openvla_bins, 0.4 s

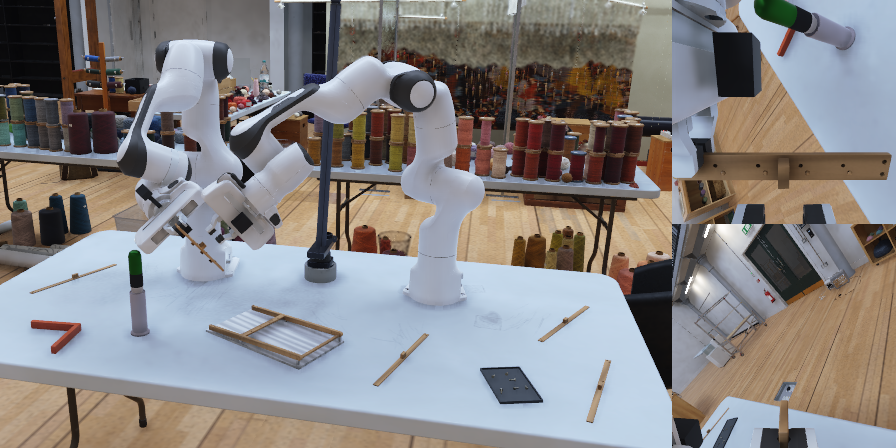R -362 7 1600, 47 34 -82, -70 70 -11, 4. L -280 23 1631, -74 67 -4, 53 62 58, 22. Camera 808, 2 -95 -30

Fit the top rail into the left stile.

128 128 128 128 128 128 0 114 140 128 128 128 129 69
